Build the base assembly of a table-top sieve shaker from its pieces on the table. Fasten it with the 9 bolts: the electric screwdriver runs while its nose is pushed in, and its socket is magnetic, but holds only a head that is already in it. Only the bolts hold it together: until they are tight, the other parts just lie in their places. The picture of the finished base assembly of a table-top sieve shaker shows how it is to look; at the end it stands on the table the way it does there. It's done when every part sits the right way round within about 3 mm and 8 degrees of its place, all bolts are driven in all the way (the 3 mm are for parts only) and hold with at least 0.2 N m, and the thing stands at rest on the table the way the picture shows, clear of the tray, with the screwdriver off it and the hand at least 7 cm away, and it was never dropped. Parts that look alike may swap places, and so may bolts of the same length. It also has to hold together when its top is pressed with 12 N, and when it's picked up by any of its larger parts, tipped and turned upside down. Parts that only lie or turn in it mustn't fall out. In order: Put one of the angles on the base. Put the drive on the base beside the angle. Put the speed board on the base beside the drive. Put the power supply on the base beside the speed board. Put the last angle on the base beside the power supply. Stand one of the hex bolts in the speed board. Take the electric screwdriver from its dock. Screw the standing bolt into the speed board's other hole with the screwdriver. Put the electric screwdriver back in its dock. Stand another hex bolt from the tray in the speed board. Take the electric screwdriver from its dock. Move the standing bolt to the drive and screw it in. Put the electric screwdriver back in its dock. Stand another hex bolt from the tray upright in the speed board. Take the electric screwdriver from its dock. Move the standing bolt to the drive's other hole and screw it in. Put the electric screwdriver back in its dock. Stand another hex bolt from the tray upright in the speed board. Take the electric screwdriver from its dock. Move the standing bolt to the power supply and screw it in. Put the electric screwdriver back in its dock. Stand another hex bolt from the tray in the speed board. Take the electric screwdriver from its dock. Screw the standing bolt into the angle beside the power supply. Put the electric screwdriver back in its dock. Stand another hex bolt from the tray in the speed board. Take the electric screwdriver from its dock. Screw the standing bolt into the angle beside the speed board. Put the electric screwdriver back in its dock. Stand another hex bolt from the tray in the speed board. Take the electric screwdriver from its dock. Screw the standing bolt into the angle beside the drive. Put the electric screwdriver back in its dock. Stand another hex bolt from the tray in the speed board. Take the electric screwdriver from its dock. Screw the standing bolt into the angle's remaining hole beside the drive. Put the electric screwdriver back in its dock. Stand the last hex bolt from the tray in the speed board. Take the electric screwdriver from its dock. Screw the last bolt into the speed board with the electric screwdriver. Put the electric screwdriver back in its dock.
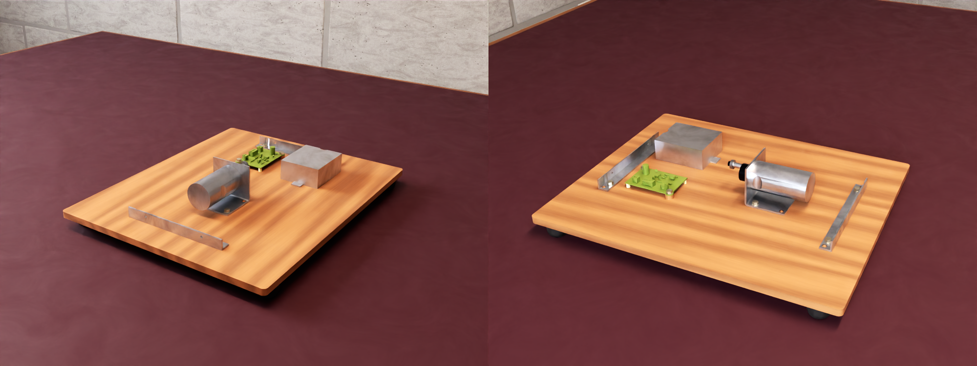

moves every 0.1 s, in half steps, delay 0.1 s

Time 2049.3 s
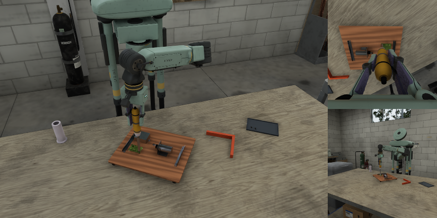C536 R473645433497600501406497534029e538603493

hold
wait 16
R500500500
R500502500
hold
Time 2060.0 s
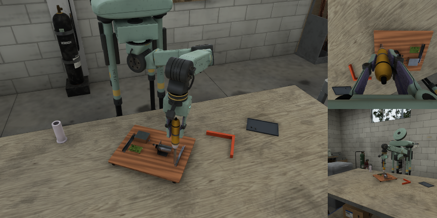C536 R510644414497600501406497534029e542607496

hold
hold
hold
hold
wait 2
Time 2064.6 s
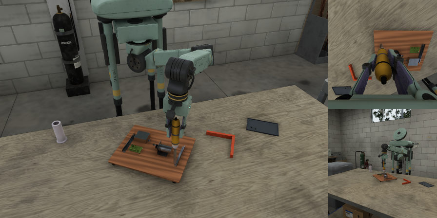C536 R510644414497600501406497534029e542607496

hold
hold
hold
hold
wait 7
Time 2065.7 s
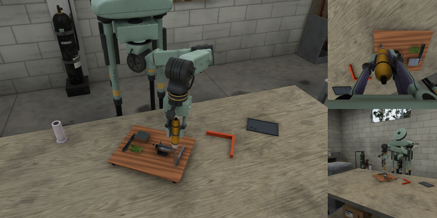C536 R510644414497600501406497534029e542607496

hold
hold
hold
hold
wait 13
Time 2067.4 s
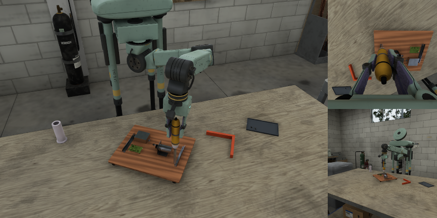C536 R510644414497600501406497534029e542607496

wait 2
R501498502
R504500507502500499500
R508502509e504488511
R508504509e503482514
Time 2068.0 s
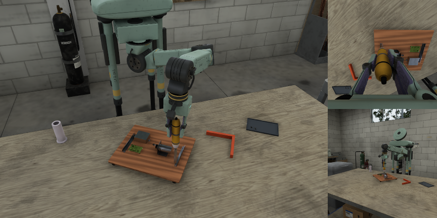C536 R511645416497600501406497534029e542606497

R506504506
R502504503e499492507
R498502501
hold
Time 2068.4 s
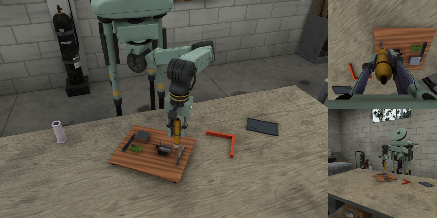C536 R511646416497600501406497534029e543604499

hold
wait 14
R498500501
R497500502501500497500
hold
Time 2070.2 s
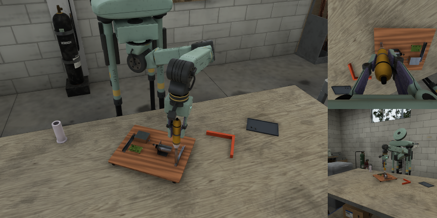C536 R511646417498600502406498534029e542604499

hold
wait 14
R500500500
R500504500
R500504500
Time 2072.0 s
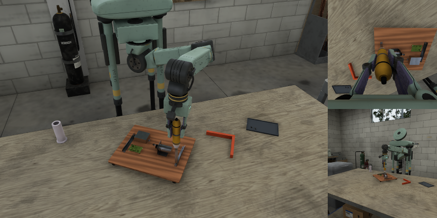C536 R511647417499600502406498534029e542604499

R500504500
R500502500
R500502500
hold
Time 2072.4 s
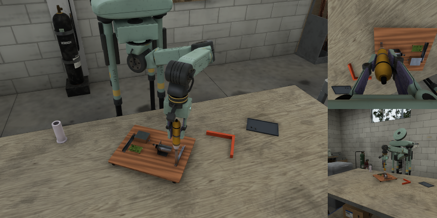C536 R511648417499600502406498534029e543605499

hold
R500500500
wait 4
R500502500
R500506500
R500508500
R500510500
R500512500
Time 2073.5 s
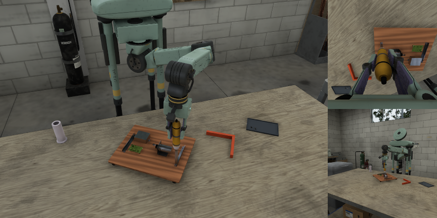C536 R511648417499600502406498534029e543605499

R500512500
R500512500
R500512500
hold
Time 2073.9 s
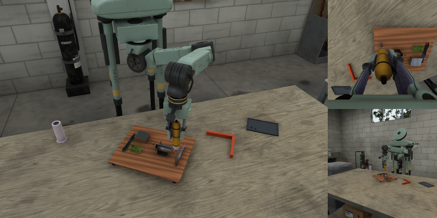C536 R511649417499600501406499534029e543605499

hold
R500512500
hold
R501512502
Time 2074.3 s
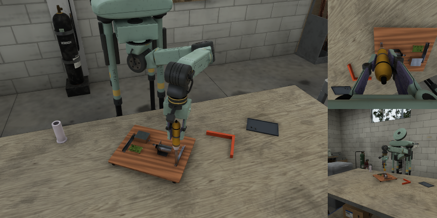C536 R511649417499600501406499534029e543605499

R502514499
hold
hold
hold
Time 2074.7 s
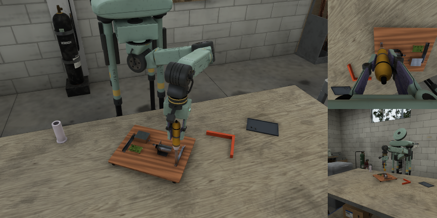C536 R511649417499600501406499534029e543605499

R502514499
hold
R501514502
hold
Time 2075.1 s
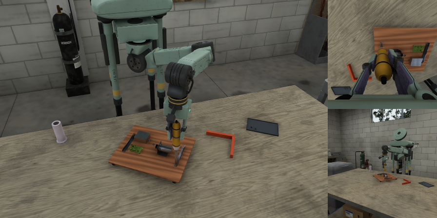C536 R511649417499600501406499534029e543605499

R500516500
hold
R499516498
hold
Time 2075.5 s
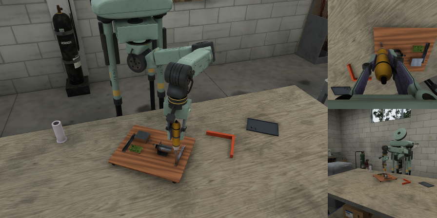C536 R511649417499600501406499534029e543605499

hold
hold
R502516499
hold
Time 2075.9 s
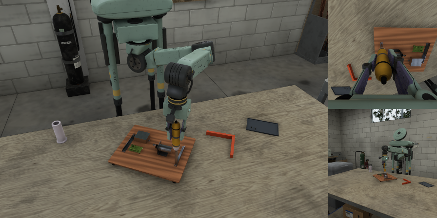C536 R511649417499600501406499534029e543605499

hold
hold
hold
hold
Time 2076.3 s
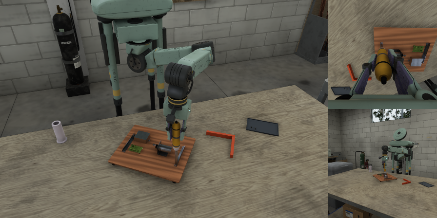C536 R511650417499600501406499534029e543606499

hold
hold
hold
hold
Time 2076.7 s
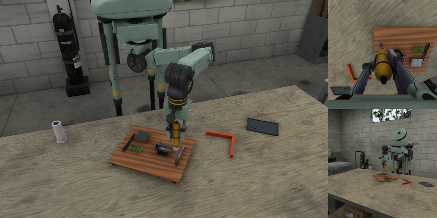C536 R511650417499600501406499534029e543606499

hold
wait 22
R500510500
R500506500
R500500500
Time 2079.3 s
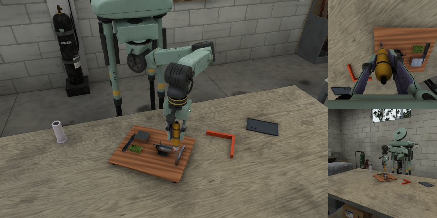C536 R511650417499600501406499534029e543605499

R500492500
R500484500
R497472502
R489452504
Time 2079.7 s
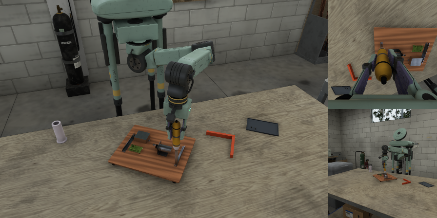C536 R511647417499600502406498534029e542604499

R478446506
R461448513
R445454520
R425464526
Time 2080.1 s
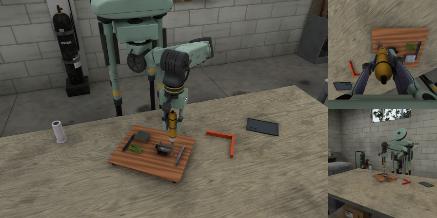C536 R505637419499600502406498534029e539598498

R416476529
R408484529
R408488524
R405490524
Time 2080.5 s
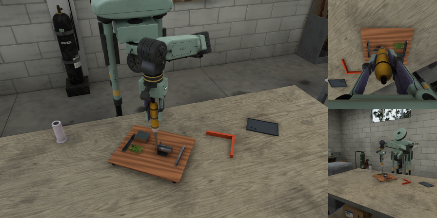C536 R486632425499600501406499534029e535593496

R404490525
R403492527499500503500
R404496529e473490472
R400494534e468508456
